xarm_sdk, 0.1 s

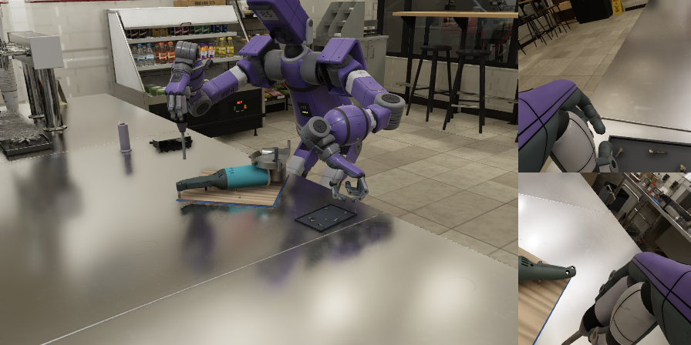R 607 -100 213, 3 3 -100, 93 37 4, 29, tips 15 23 124, 24 67 126, 6 68 125, -10 43 55. L 545 490 32, 27 15 -95, 37 -93 -4, 4, tips 18 -33 106, 18 -61 108, 6 -43 74, -10 -40 66. Base. Camera 1630 1075 572, -72 -60 -34, -63 77 -2
right.set_servo_cartesian([606.9, -100.5, 212.8, 177.9, -0.7, 112.0])
right.set_gripper_position(259)
right.move_thumb(15.2, 23.2, 124.2)
right.move_index(24.1, 67.3, 125.6)
right.move_middle(5.5, 67.6, 124.9)
right.move_ring(-10.0, 43.2, 55.4)
left.set_servo_cartesian([544.8, 489.9, 32.3, -177.4, -17.7, 20.8])
left.set_gripper_position(33)
left.move_thumb(17.9, -33.5, 106.4)
left.move_index(17.9, -61.3, 107.9)
left.move_middle(6.4, -43.0, 74.2)
left.move_ring(-9.8, -40.2, 66.1)
base.move(0.0, 0.0, 0.0)

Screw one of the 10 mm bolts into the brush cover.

right.set_servo_cartesian([606.7, -100.4, 214.0, 177.9, -0.7, 112.0])
right.set_gripper_position(129)
right.move_thumb(16.6, 52.2, 114.2)
right.move_index(21.4, 51.5, 120.7)
right.move_middle(5.3, 52.7, 118.3)
right.move_ring(-10.0, 43.2, 55.3)
left.set_servo_cartesian([545.3, 490.0, 30.9, -177.4, -17.7, 20.7])
left.set_gripper_position(34)
left.move_thumb(17.9, -33.3, 106.5)
left.move_index(18.2, -60.8, 108.2)
left.move_middle(6.4, -43.1, 74.3)
left.move_ring(-9.8, -40.2, 66.5)
